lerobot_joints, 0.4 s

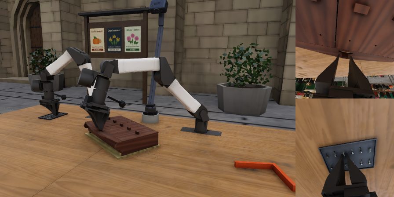R joints -76 18 108 54 90 12, 140 -579 15, 0 1 -100, 100 3 0, 11. L joints 48 48 45 67 96 16, 405 -69 83, 30 -17 -94, 51 86 0, 30. Camera 1119 433 368, -91 -37 -19, -38 93 1
{"right_j1.pos": -75.9, "right_j2.pos": 18.2, "right_j3.pos": 108.1, "right_j4.pos": 54.3, "right_j5.pos": 89.9, "right_j6.pos": 12.3, "right_grip.pos": 15, "left_j1.pos": 47.5, "left_j2.pos": 48.1, "left_j3.pos": 45.2, "left_j4.pos": 67.4, "left_j5.pos": 95.9, "left_j6.pos": 15.6, "left_grip.pos": 41}

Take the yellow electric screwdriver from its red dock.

{"right_j1.pos": -75.9, "right_j2.pos": 18.2, "right_j3.pos": 108.1, "right_j4.pos": 54.3, "right_j5.pos": 89.9, "right_j6.pos": 12.3, "right_grip.pos": 15, "left_j1.pos": 46.2, "left_j2.pos": 41.4, "left_j3.pos": 48.3, "left_j4.pos": 64.6, "left_j5.pos": 95.9, "left_j6.pos": 15.5, "left_grip.pos": 45}
